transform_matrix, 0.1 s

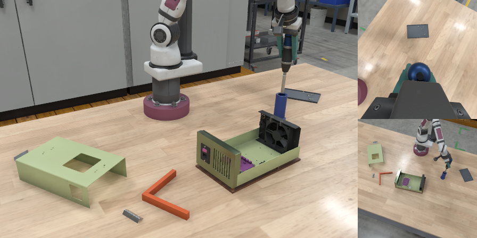R 257 321 234, -19 38 -91, 91 42 -1, 34. Camera 1120 -579 583, -78 44 -44, 49 87 0
matrix: -0.378 0.907 -0.188 0.257 0.824 0.422 0.378 0.321 0.422 -0.012 -0.907 0.234; gripper: 0.034

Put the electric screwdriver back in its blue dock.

matrix: -0.379 0.906 -0.186 0.257 0.824 0.422 0.378 0.321 0.422 -0.010 -0.907 0.213; gripper: 0.000
